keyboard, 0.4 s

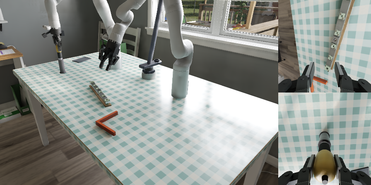R -597 383 1536, -1 100 0, -61 0 79, 36. L -198 394 1151, -38 87 -33, 65 50 57, 40. Camera 1339, 0 44 90, 100 1 0

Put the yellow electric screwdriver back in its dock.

R> d1 f1 z24
